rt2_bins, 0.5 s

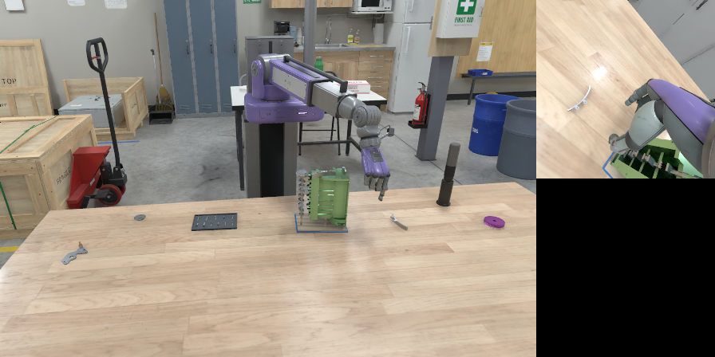R 682 249 129, -18 -3 -98, 97 14 -19, 38, tips 15 8 122, 16 86 122, 6 36 87, -9 32 78, -18 32 70. Base. Camera 1706 -183 659, -91 8 -42, 10 100 -1

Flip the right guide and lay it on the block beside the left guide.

0 132 170 78 131 101 129 151 128 128 128 128 128 128 128 128 128 128 128 128 128 128 128 128 128 128
